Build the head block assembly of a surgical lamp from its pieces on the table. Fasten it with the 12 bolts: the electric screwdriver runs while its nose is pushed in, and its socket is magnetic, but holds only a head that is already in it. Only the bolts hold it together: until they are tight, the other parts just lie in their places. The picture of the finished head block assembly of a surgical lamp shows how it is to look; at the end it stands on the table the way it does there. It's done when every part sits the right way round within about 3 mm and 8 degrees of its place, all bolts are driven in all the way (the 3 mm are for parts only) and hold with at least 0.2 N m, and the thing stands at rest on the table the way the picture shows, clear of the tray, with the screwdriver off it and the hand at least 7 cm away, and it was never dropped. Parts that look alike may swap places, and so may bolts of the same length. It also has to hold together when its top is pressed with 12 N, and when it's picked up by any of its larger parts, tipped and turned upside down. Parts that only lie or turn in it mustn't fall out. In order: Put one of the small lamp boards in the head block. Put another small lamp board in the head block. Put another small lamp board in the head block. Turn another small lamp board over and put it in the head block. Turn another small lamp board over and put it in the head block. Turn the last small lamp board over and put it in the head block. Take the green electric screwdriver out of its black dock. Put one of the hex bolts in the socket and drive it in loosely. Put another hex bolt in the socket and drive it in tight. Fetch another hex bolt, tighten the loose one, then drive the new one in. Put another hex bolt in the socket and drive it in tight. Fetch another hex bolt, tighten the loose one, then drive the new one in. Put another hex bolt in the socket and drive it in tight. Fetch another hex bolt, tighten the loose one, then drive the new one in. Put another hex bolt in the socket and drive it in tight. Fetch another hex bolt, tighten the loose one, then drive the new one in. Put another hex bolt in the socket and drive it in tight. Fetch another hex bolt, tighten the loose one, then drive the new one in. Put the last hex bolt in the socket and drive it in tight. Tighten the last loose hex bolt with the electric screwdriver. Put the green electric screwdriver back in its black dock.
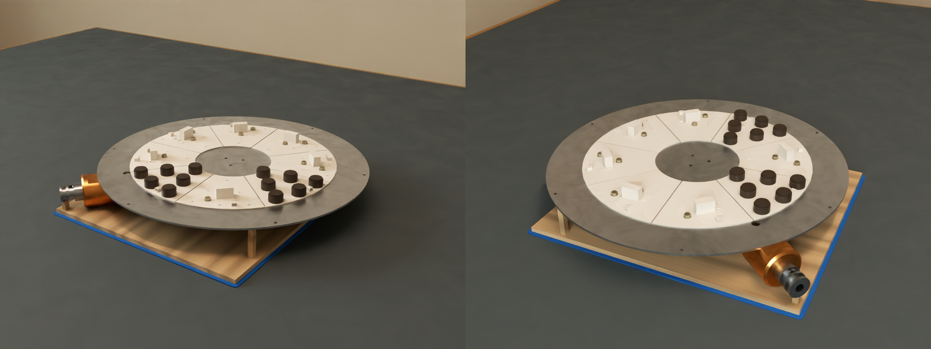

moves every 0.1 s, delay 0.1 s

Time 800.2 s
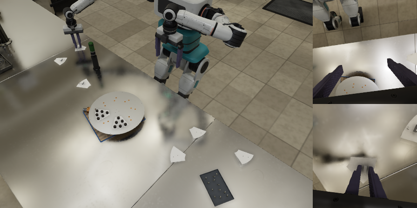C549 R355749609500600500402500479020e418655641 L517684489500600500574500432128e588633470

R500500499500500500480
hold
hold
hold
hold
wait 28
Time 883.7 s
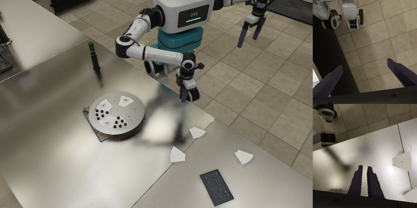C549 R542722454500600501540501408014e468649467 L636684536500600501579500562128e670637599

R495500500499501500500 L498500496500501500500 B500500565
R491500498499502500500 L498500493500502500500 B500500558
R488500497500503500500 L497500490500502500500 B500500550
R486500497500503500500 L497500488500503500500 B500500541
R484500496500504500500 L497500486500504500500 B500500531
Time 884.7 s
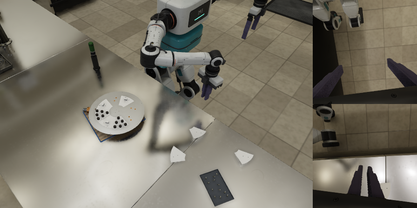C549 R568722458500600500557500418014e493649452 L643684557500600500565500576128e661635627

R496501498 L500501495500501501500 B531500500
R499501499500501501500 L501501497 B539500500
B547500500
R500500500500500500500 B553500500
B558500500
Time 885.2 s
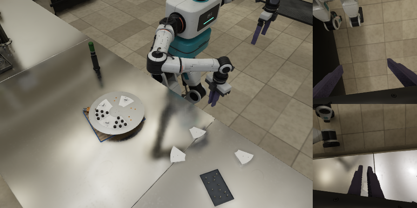C549 R579722445500600500555500417014e504650441 L656684542500600500566500575128e674634613

L500500500 B562500500
B565500500
B567500500
B567500500
B566500500
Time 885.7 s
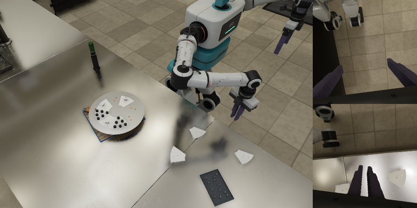C549 R605722421500600500555500417014e530650418 L683684518500600500566500575128e701634589

B563500501
B559500501
B554500500
B547500500
B540500500
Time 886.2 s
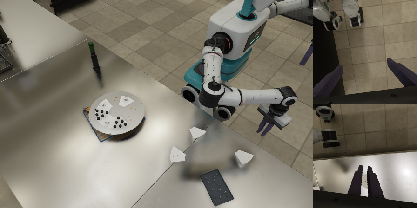C549 R631722399500600500556500417014e556650395 L708684496500600501566500575128e726634567

B532500500
B523500500
B514500500
hold
R498500500 L499499500 B500500496
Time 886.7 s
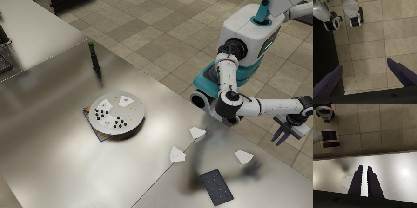C549 R643722388500600501556501417014e568650384 L721684485499600501566500575128e738634556

R495500499500501500500 L498500497500501500500 B499500490
R492500498500502500500 L498500493500502500500 B500500483
R489500497500503500500 L498500490500503500500 B501500476
R488500498500503500500 L497500489500503499500 B501500470
R488500498500503500500 L496500490500503499500 B500500464
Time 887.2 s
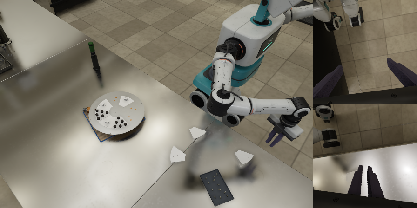C549 R634722386500600500549500413014e558650387 L718684477499600501572500570128e740634547

R488500499500502500500 L496500490500503500500 B500500458
R488500499500502500500 L496500491500503500500 B500500453
R489500499500503500500 L496500491500502500500 B500500448
R489500500 L496500492500502500500 B500500442
R489500501500502500500 L495500492499503500500 B500500437
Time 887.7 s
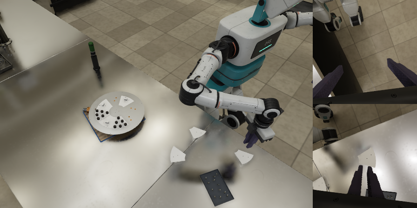C549 R605722385500600500529500404014e532651402 L708684455500600501585500552128e742633520

R490500502500503500500 L495500493 B500500434
R491500502 L495500494500502500500 B500500430
R492500502500501500500 L495500495 B500500427
R493500502500502500500 L495500496500502500500 B500500424
R494500502 L496500497 B500500421
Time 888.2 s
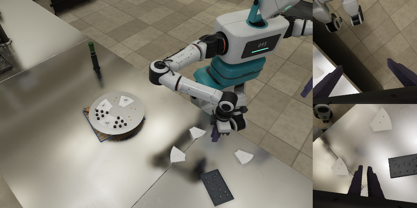C549 R567722393500600500499500400014e501651432 L686684430500600501597500524128e737633482

R495500502500501500500 L496500497 B500500419
R496500503501501500500 L497500498500501500500 B500500418
R497500502 L498500499 B500500418
B500500418
R500500501 L499500500 B500500418
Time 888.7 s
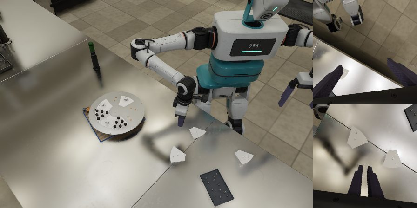C549 R530722416501600500466501406014e481652473 L654684411500600501600500491128e719633444

B500500419
R500500500 B500500420
R501500499 L502500500 B500500422
R502500497 L503500500 B500500425
R503500496500499501500 L504500501499499500500 B500500428
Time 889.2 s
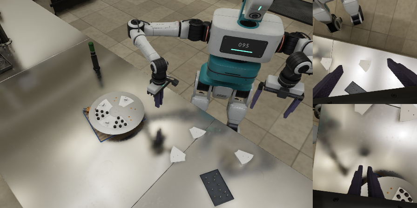C549 R504722447501600500438501421014e475652516 L620684403501600501592500460128e693633415

R503500495 L505500501 B500500431
R502500495500499500500 L506500500500498500500 B500500435
R502500494500498500500 L506500499 B500500439
R503500492500498500500 L507500499500498500500 B500500444
R503500491500498500500 L508500499500498501500 B500500449
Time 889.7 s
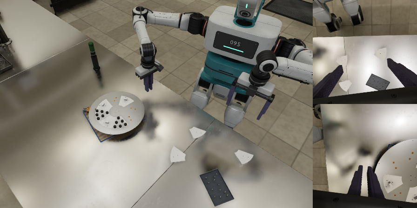C549 R491722475500600500422500438014e479651549 L594684405501600500580499440128e667633398

R503500491500498500500 L508500498500498501500e510498502 B500500455
R503499490500498500500e498495489 L509500498500498500500 B500500460
R503499489500498500500 L509500498500497500500 B500500466
R503500488500497500500 L509500497500497500500 B500500473
R503501488500497500500 L510500496500497500500 B500500479
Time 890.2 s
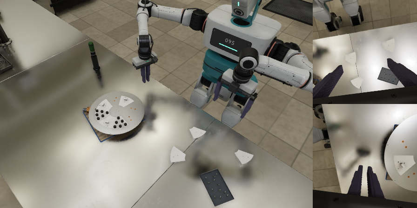C549 R487722490500600500414500449014e485650566 L580684409500600500572500430128e652633390

R502500488500497500500 L511499496500497500500 B500500485
R502500488500497500500 L511499497500498500500 B500500492
R503500487500497500500 L511500497500498500500
R502499488500498500500 L509501497500497500500
R501500492500498500500 L507500498
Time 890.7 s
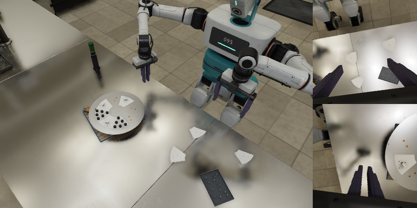C549 R487722490501600500415501448014e486649565 L581684408500600500572500430128e652634388

R501500496
L501500500
hold
hold
hold
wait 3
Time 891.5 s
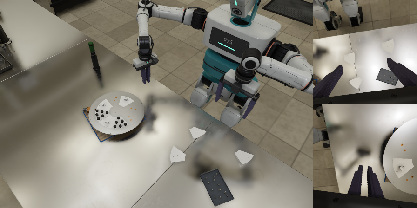C549 R488722487501600500416501446014e485649562 L583684408500600500573500432128e654635388

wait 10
L499502500500499500472
L497507501500496500500
L494514503500492500500
L490521504500488500500
L487527506500486500500
L486530506500484500500
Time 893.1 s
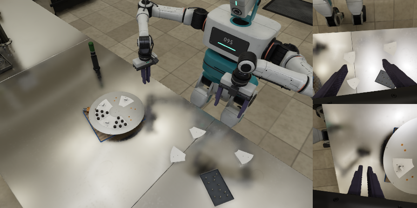C549 R488722487501600500416501446014e485649562 L580690409500600500581500441100e651636388

L486531505500483500500
L486531505500483500500
L486531505500483500500
L486531505500483500500e484508500
L486531506500483500500
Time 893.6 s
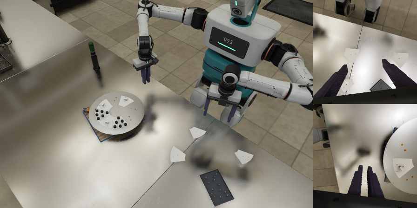C549 R488722487501600500416501446014e485649562 L573707412502600500595499470100e643642387

L485531506500483500500
L486531506500483500500
L486531506499483500500
L487531506499484500500
L487531505500485501500
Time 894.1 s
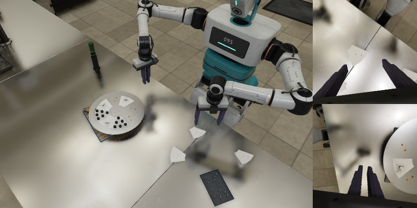C549 R488722487501600500416501446014e485649562 L565725415503600500600497503100e633649388

L489530503500488501500
L493528503500492500500
L496524502
L499520500500499501500
L500514500
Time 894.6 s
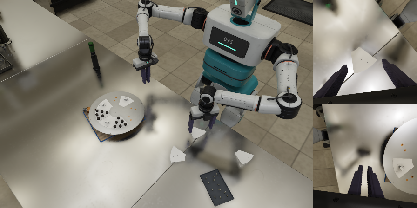C549 R488722487501600500416501446014e485649562 L560741417503600501598497522100e626657389

L500506500
hold
hold
hold
hold
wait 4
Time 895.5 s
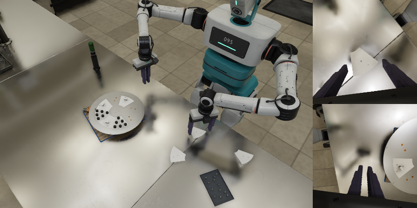C549 R488722487501600500416501446014e485649562 L560744417502600501597498522100e627659389

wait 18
L500504500
L500510500
L500514500e496503501
L501514500
L501508500
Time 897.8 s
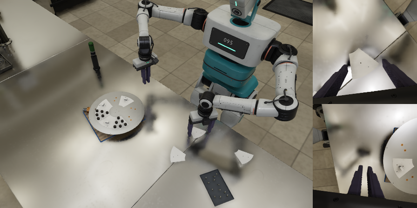C549 R488722487501600500416501446014e485650562 L560749417502600501598498522100e626660390

L501503500
L500501500
L499500500500500500494
hold
L500500500
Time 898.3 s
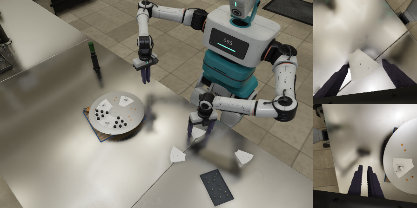C549 R487722487501600500416501446014e485650563 L560750417502600501598498522100e626661390

hold
L500500500500500500494
hold
L500500500500500500494
hold
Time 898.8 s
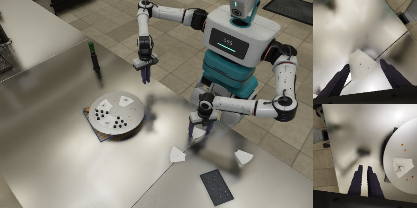C549 R488722487501600500416501446014e485650563 L560750417502600501598498522083e626661390

L500500500500500500494
hold
L500500500500500500494
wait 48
R502500498500500499506 L500497500
R505499493499502496500 L500489500
R510498486498503493500 L500481499
R515497479497505489500 L500475499502500502500
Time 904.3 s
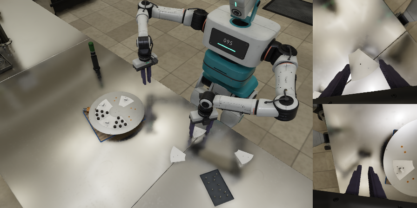C549 R489721485505600499415504448020e485650562 L560747417502600501598498522082e626660390

R519496473497506486500 L499474498505500505500
R522496469496506484500 L498479497508499508500
R522496468496507484500 L497485496511499510500
R521495468496507484500 L497489495512500511500
R521495468495507483500 L497491494512500512500
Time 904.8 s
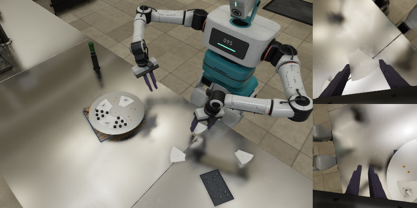C549 R500719469532594490413525457020e484652552 L559735416489598515597508523082e637657387

R521494468495507483500e500507484 L496492494512499513500
R521493467496507484500 L496492494513499513500
R522493467496507484500 L496491493512499513500
R521494468496508484500 L497492494512499513500
R520493468495508484500 L497490494512499513500
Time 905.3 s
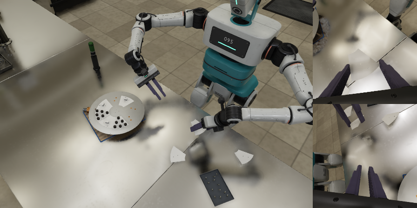C549 R512716451557579478420549466020e484657541 L557731412465586536593525528082e654661386

R520494468495507484500 L497489494513499513500
R519493468495507483500 L497490493513500513500
R519493468496507483500 L497490493512500513500
R519493468496507484500 L497489493512499513500
R519492467495508484500e505517486 L498489493513499513500
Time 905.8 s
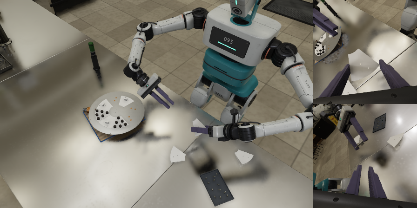C549 R522712433575555463435570471020e486667533 L555725409446564554584539537082e664669389

R519493468496508484500 L498489493513499513500
R518493468496507484500 L498488492512499513500
R518491468495507483500 L499488492512500513500
R518492468496508484500 L499489492512500513500
R518492468496508485500 L498488492513499513500
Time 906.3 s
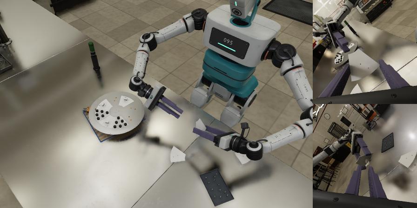C549 R532708414582526449455585472020e490678523 L554718404433535566573548549082e667678391

R520493469496506486500 L499488492513499512500
R524496471497505490500 L499488492512500512500e491514503
R524499475499503494500 L499488491512500513500
R519500482 L499488491512499513500
R513501489 L500488491512499513500
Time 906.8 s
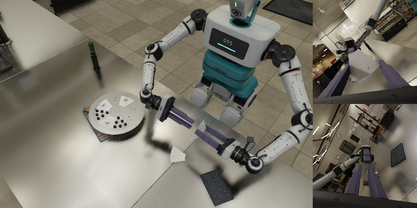C549 R544705399580508441470591471020e498688514 L554711399428501569560551562082e662687394

R506501496500501500500 L501489491512499512500
L501491493510499510500
L500493495507500507500
L500496497504500504500
L499498499502500502500
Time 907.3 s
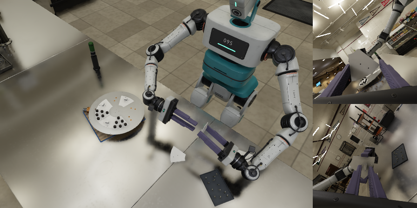C549 R547705397580508440470591471020e500689511 L554706395429476566550549571082e655695397

hold
L500500500
hold
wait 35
R503500497499500500500
R508501494
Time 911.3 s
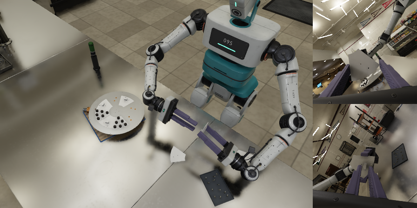C549 R547705397580508440470591471020e500689511 L554706395429474566550549572082e654696398

R512502492
R512502491500500499500
R511502492
R508501494
R505501497
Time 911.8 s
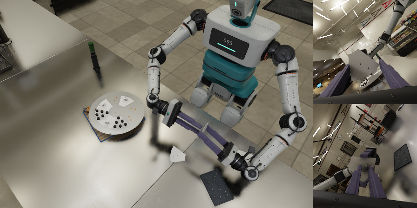C549 R552706393580506441471591470020e503690507 L554706395429474566550549572082e654696397

hold
R500500500
R500500500500500500481
hold
hold
hold
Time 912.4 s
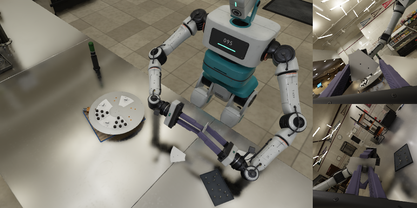C549 R553706392580506441471591470009e504690507 L554706395429474566550549572082e654696398

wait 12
L500500500500500500518
hold
hold
hold
hold
R500499500
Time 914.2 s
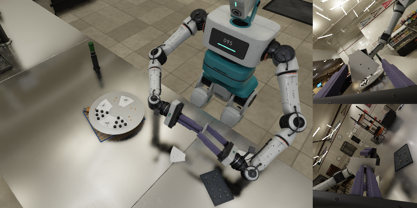C549 R553707392580506441471591471007e504690507 L554706395429474566550549572100e654696397

hold
L503501497
L509503492
L517506484
L524509478
L524509479
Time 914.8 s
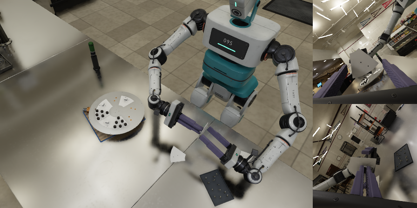C549 R553706392580506441471591470007e504690507 L558708391429474566550549572100e654695397

L518506484
L510503491
L504502497
hold
hold
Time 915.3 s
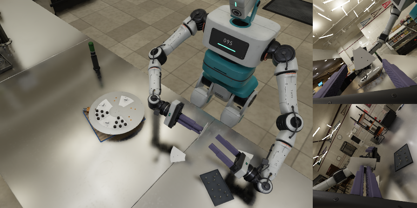C549 R553706392580506441471591470007e504690507 L566711384429474566549549572100e650695397

hold
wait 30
R498500501
R492502505502501502500e492492506
R484504510506503504500
R472505517510504506500
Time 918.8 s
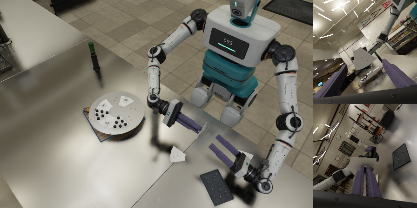C549 R551707393579509440469591473007e502689508 L566711383429474566550549572100e650695397

R463508523512505508500
R458509526514506509500
R457509528515506509500
R456510529515506509500
R456511530515507509500
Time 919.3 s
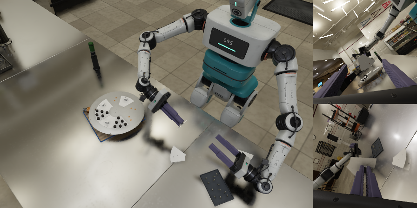C549 R529711407568537437453588501007e490675523 L566711384429474566550549572100e649695397

R455510529515507510500
R455509529515506510500
R455509529515506509500
R454509529515507509500e496473512
R454509530515507510500
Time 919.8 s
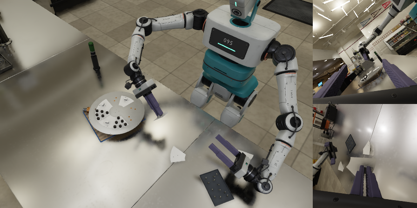C549 R504717424551564443441575531007e484660535 L566711384429474566550549572100e649695397

R454509531516506510500
R454509531516506510500 L500499500
R455509530515507510500
R455509531515507510500
R454508531515507510500
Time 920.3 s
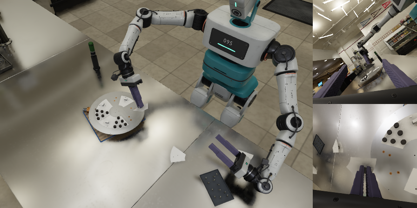C549 R479722442531586460436550558007e484650539 L566710384429474566550549572100e650695397

R454508531515507510500
R455508531516507510500e503489489
R455507531516507509500 Le499497499
R456507531515506509500
R459509529513506509500
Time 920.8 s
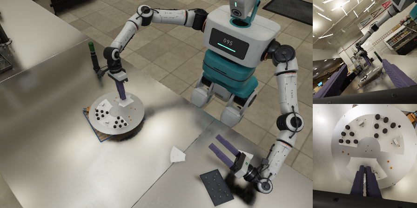C549 R454726460511598484439519577007e485644534 L566710383429474566550549572100e650695397

R465512525512505508500
R475514518508503506500
R485518510505502504500
R494519504
R499517501
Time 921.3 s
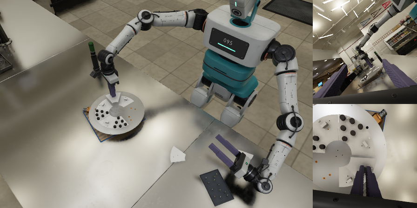C549 R440734471500600500444500583007e486647528 L566710384429474566550549572100e650695397

R500510500
hold
R500500500
hold
hold
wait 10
